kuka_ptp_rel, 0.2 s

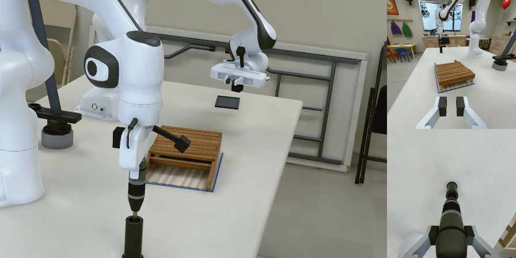R joints -7 -9 -19 147 -4 42 -29, 456 -551 222, 0 0 -100, 11 -99 0, 37. L joints -52 29 30 126 49 93 31, 488 343 194, -20 -98 -7, -98 20 0, 14. Camera 830 -1692 751, -21 92 -34, 97 25 8

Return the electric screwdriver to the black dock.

R: PTP_REL {A1 0.17, A2 1.58, A3 -0.13, A4 0.39, A5 0.62, A6 -1.92, A7 -0.42}
R: GRIP(1.3)
